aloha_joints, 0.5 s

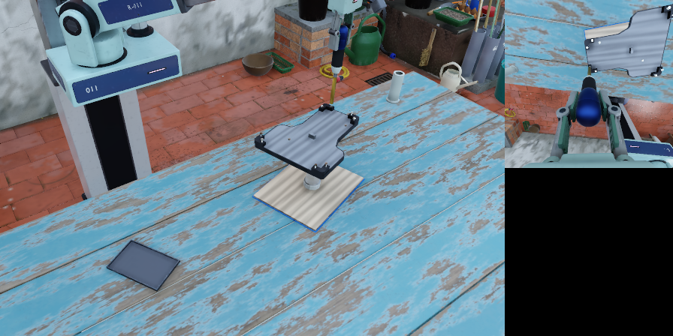R joints -41 108 143 143 2 -109 31, 578 469 395, -3 1 -100, 18 -98 -1, 34. Torso joints 665. Base. Camera 1347 -304 878, -64 42 -65, 55 83 0
[-0.717, 1.881, 0.143, 0.143, 0.028, -1.897, 0.540, 0.36, 0.665, 0.000, 0.000, 0.000]

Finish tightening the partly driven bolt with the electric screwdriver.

[-0.695, 1.894, 0.138, 0.138, 0.027, -1.912, 0.518, 0.00, 0.665, 0.000, 0.000, 0.000]
